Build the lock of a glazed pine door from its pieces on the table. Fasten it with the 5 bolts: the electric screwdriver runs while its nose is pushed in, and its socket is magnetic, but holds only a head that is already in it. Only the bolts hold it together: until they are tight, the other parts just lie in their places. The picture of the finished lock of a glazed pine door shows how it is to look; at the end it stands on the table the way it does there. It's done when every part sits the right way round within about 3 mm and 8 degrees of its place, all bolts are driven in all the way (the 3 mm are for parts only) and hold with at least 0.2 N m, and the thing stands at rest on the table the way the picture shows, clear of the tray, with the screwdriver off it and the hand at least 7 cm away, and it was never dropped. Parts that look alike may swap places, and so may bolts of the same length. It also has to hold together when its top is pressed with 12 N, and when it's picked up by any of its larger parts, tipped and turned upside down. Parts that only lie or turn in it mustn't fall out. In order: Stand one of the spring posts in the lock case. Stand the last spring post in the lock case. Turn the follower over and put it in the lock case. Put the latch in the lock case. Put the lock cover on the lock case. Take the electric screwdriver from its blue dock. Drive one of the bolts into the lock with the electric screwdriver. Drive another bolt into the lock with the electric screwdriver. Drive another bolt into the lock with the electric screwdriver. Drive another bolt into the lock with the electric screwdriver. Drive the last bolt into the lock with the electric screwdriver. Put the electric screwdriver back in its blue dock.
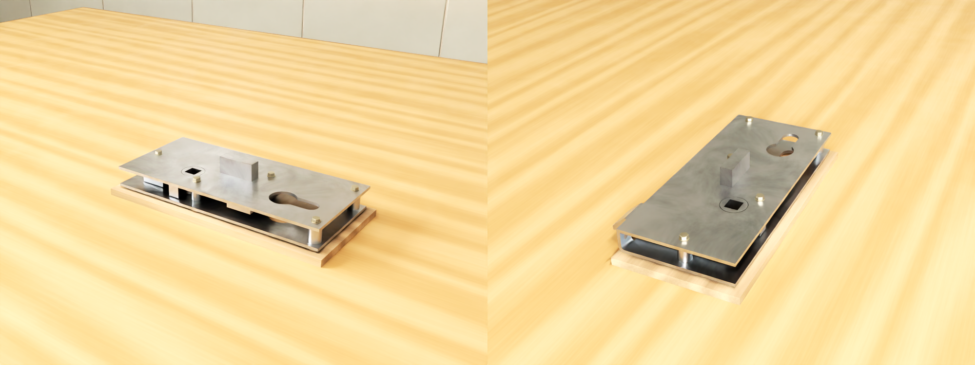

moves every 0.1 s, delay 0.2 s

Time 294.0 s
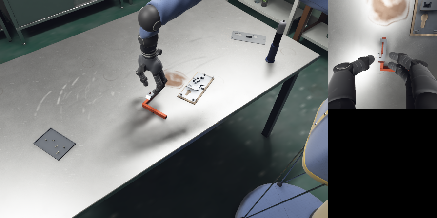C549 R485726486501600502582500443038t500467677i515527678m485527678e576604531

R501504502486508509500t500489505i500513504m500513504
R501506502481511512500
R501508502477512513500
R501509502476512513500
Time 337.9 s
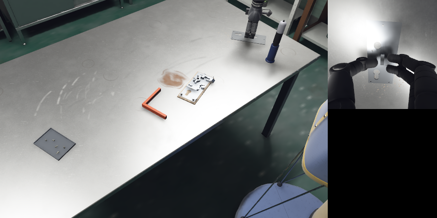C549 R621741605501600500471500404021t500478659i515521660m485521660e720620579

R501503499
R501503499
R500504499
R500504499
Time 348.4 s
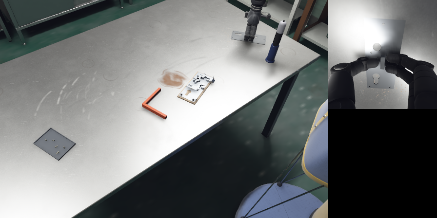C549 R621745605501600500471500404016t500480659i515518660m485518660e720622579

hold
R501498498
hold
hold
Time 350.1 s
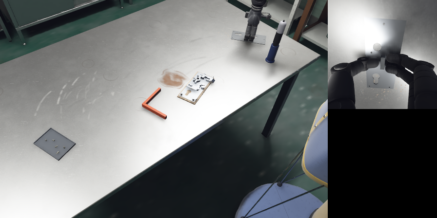C549 R621745605500600501472501404016t500480659i515519660m485518660e721622579

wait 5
Rt500505500i500495500m500495500
hold
Rt500505500i500495500m500495500
Rt500504500i500495500m500495500
Rt500502498i500497499m500497499
R501498499t500508493i500492495m500492495
Rt500515489i500487492m500487492
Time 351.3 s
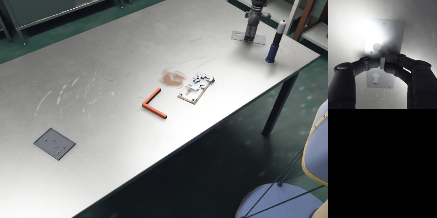C549 R621745605500600501472501404007t500485659i515514660m485514660e721622579

R500498499t500514490i500488492m500487492
Rt500516490i500486492m500485492
hold
Ri500485492
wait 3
R500498499
R500493498
R499485497
R494483489500497500500
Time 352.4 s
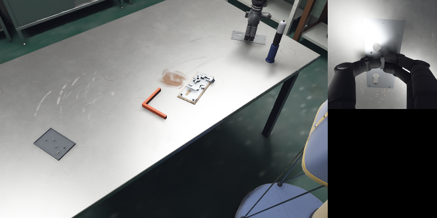C549 R622745605500600501472501404003t500487657i515512660m485512660e721622579

R487486478500493500500
R480491468500489500500
R476494462500487499500e478492505
R474495458500486499500
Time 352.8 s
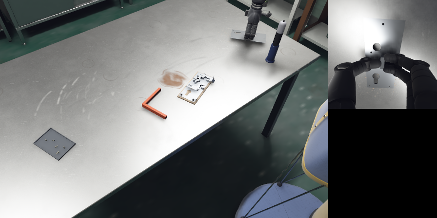C549 R619740601499600501476501403003t500487658i515512660m485512660e720621579

R473494458500486500500e474490505
R474494458499486501500
R473493457499485501500
R473494457499486500500e468491503
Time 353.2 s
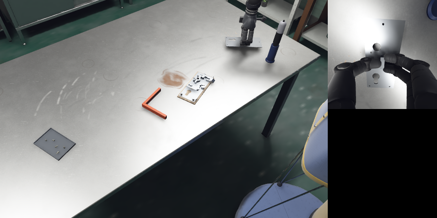C549 R608739584500600501496501400003t500487658i515512660m485512660e710617581

R472494457499486500500
R472494457499486500500
R473494458500486500500e463491501
R474495458500486500500
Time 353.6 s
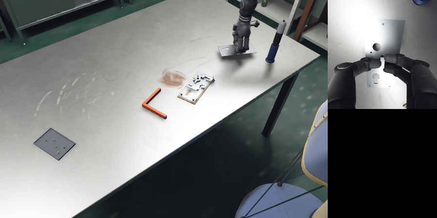C549 R596737565500600501518501402003t500487658i515512660m485512660e695613582

R474494457499485500500
R473494457499485501500e460492498
R472495457499486501500
R473495457500486500500
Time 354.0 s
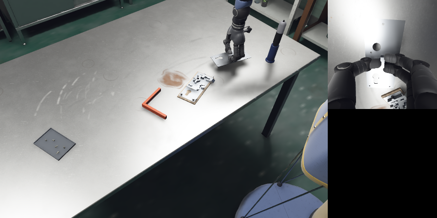C549 R586736550500600501536501407003t500487658i515512660m485512660e678609582

R474496457500486500500e457495492
R473493457499486501500
R473493457499486501500e457494489
R473493459500486500500
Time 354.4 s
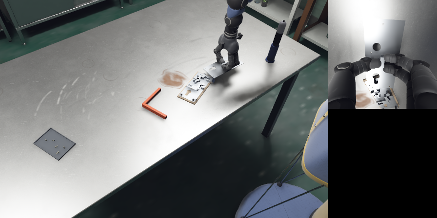C549 R574735531500600501556501417003t500487658i515512660m485512660e657605579

R473494458500486500500e456495485
R476496461499487500500
R479495465499488501500e467497486
R482495470500489501500
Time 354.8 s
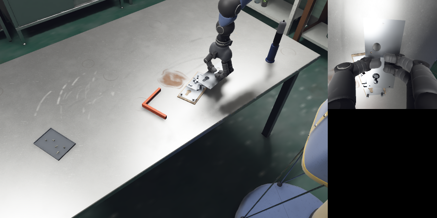C549 R561733511500600500574500432003t500487658i515512660m485512660e637602573

R484496473500491501500
R489501481499494500500
R494506489
R498506496500499500500m500485490
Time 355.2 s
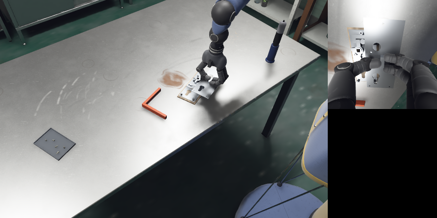C549 R553732499499600500583501444003t500487658i515512660m485512660e623600567

hold
R501498498500500501500
hold
hold
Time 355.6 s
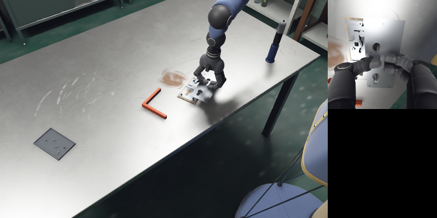C549 R551735495500600500585500448003t500487658i515512660m485512660e619602565

hold
hold
hold
R500497499
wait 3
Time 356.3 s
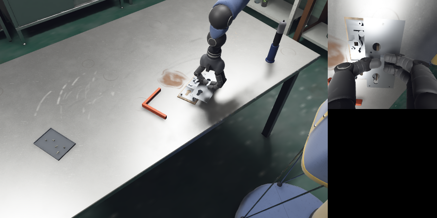C549 R551735495499600499585501448003t500487658i515512660m485512660e620602566

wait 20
R499498500
R493498504
R486498508e497499498
R481498510
R480498511
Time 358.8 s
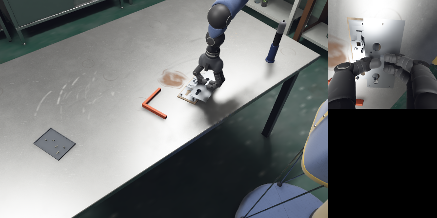C549 R550735496499600499585501448003t500487658i515512660m485512660e619603565

R482498511
R486499509
R492502505
R496505502
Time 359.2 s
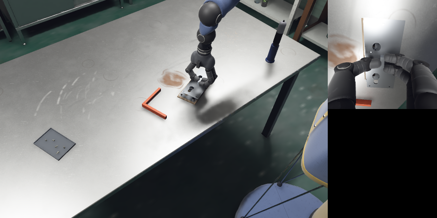C549 R541735502499600499585500448003t500487658i515512660m485512660e617602564

hold
hold
hold
hold
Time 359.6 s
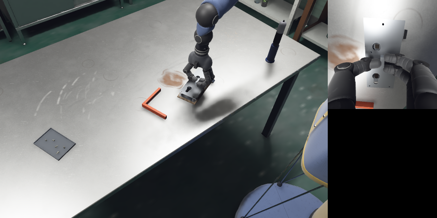C549 R539737503499600499585500448003t500487658i515512660m485512660e616604564

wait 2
R501499498
R501500498
R501501499
R500501499
R500501499
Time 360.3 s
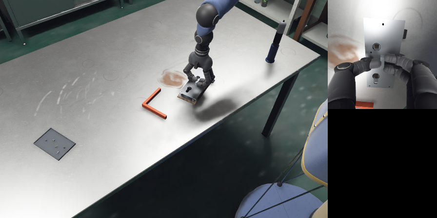C549 R539737503499600499585501447003t500487658i515512660m485512660e616604564

R500501498
hold
Rt500516490
R500498499
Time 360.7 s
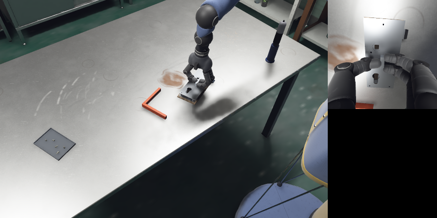C549 R539739503499600499585501448003t500487658i515512660m485512660e616605564

hold
Rt500517489i500485492m500485492
hold
hold
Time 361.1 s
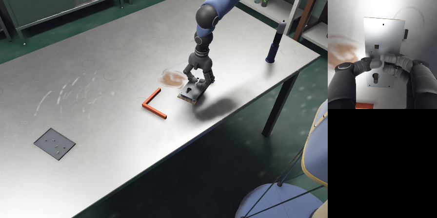C549 R539739503499600499585501448001t500488658i515511660m485511659e616605564

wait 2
Rt500516489i500486492m500486492
Rt500513491i500488493m500488493
R500500499t500512492i500489494m500489494
Rt500511493i500490495m500490495
R499501498t500510494i500491495m500491495
R500501498m500491496
Rt500509495i500491496
R502501498i500492496m500492496
hold
R502501499
R502501500t500509495
R501501500
R500501500
hold
R499501499
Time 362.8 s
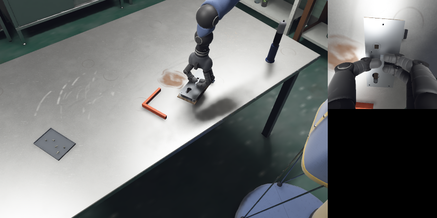C549 R539738503499600499585501448002t500487658i515511660m485511659e616605564

hold
R500502498
hold
Rm500492497
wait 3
Rm500492496
hold
R500501498
R500502498t500506497i500494498m500494498
Rt500502499i500498499m500498499
Rt500499500i500501500m500501500
Rt500497500i500502500m500502500
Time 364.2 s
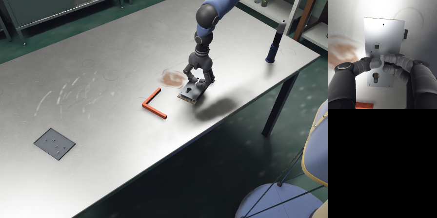C549 R539738503499600499585501447002t500487658i515511660m485511660e616605564

Rt500496500i500504500m500504500
R501499499t500496500i500504500m500504500
Rt500498500i500504500
Ri500502500
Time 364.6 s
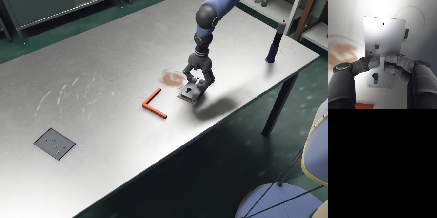C549 R539739502499600499585500448007t500484658i515513660m485513660e615606564

R500497499
R500491499m500501500
R499485500
R495484502
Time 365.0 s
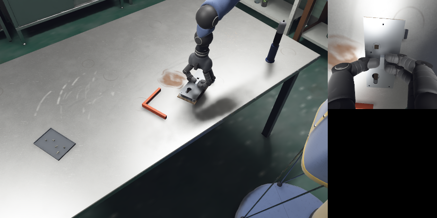C549 R539739503499600499585501448012t500482658i515516660m485516660e616606564

R491486504
R493491503
hold
R500499499
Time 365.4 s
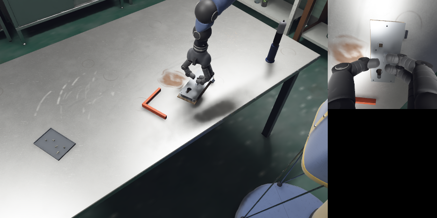C549 R536733504499600499585501447012t500482658i515516660m485517660e616603564

Rt500499501
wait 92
R501493499
R501484499
R500475499e505485499
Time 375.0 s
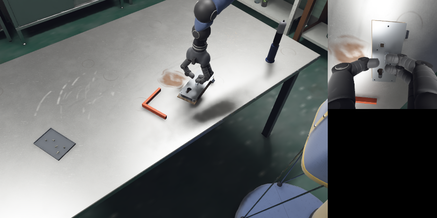C549 R536733504499600499585501447013t500481659i515516660m485517660e616602564

R500468499
R500462499
R501461499
R500462498
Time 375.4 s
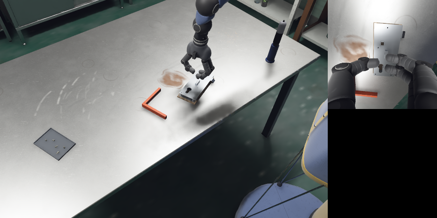C549 R536723504499600499585501448013t500481659i515516660m485517660e619596563

R500466499e506481496
R500476498
R500488498
hold
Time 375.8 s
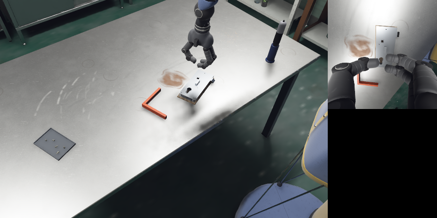C549 R536708505498600499585501447013t500481659i515516660m485517660e623587563

hold
hold
hold
hold
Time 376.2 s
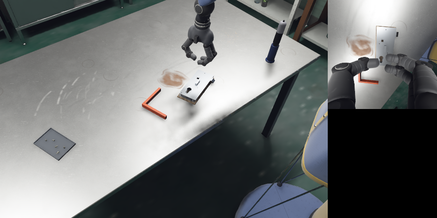C549 R536705504499600499585501447013t500481659i515516660m485517660e623585562

B500500494
B500500481
B500500467
R501498500500500500500 B500500454
B500500443
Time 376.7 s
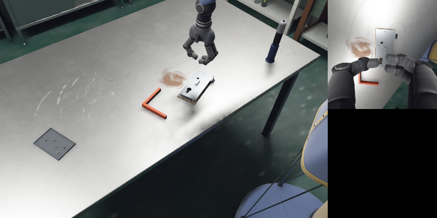C549 R539705507499600500584500445013t500481659i515516660m485517660e627585563

B500500434
R500499498 B500500429
B500500427
B500500426
